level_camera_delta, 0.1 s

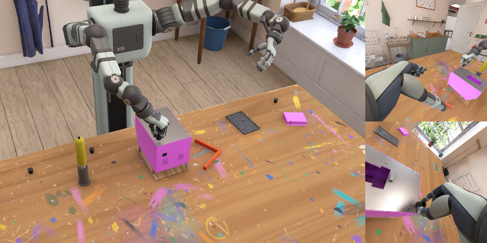R -21 994 1138, 0 100 0, 99 0 -11, 6, tips 13 26 104, 13 52 105, 6 37 56, -8 35 50. L 346 828 1443, -76 61 -22, -27 0 96, 81, tips 13 10 103, 18 -89 104, 3 -89 105, -11 -90 102. Base. Camera 1218, 4 63 78, 100 -7 0

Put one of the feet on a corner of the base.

R499501500500500500494t501506498i501493498m500500500r500500500 L500500500 B500500500
